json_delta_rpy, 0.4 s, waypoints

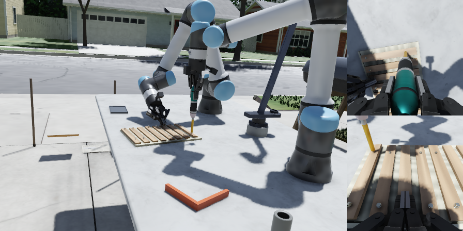R 450 -119 37, -15 84 -52, 98 18 0, 0. L 351 5 200, -1 0 -100, 0 100 0, 30. Camera 846 1185 443, -31 -91 -26, -95 31 7

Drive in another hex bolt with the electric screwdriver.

{"right": {"position": {"x": -0.3, "y": 0.1, "z": -5.8}, "rotation": {"roll": -0.4, "pitch": 0.1, "yaw": 0.2}}, "left": {"position": {"x": -0.1, "y": 1.0, "z": 2.7}, "rotation": {"roll": -0.2, "pitch": -0.5, "yaw": 0.5}, "grip": 0.23}}
